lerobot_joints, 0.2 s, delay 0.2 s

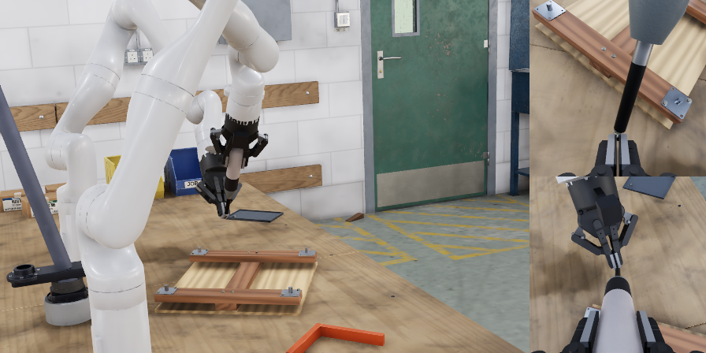R joints 13 30 -39 93 -11 37 35, 412 131 265, 0 58 -82, 95 -25 -18, 32. L joints -39 39 -26 116 -29 46 119, 412 268 112, -5 -64 -77, -98 -13 16, 2. Camera -75 -1509 584, 31 93 -21, 94 -33 -5
{"right_j1.pos": 13.2, "right_j2.pos": 30.0, "right_j3.pos": -38.7, "right_j4.pos": 93.3, "right_j5.pos": -10.6, "right_j6.pos": 37.1, "right_j7.pos": 35.2, "right_grip.pos": 37, "left_j1.pos": -38.8, "left_j2.pos": 38.9, "left_j3.pos": -26.4, "left_j4.pos": 116.4, "left_j5.pos": -28.9, "left_j6.pos": 46.4, "left_j7.pos": 118.7, "left_grip.pos": 2}

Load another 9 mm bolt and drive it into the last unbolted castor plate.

{"right_j1.pos": 13.1, "right_j2.pos": 30.0, "right_j3.pos": -38.8, "right_j4.pos": 93.4, "right_j5.pos": -10.6, "right_j6.pos": 37.1, "right_j7.pos": 35.3, "right_grip.pos": 0, "left_j1.pos": -40.6, "left_j2.pos": 38.6, "left_j3.pos": -28.3, "left_j4.pos": 117.8, "left_j5.pos": -28.9, "left_j6.pos": 44.7, "left_j7.pos": 123.0, "left_grip.pos": 1}
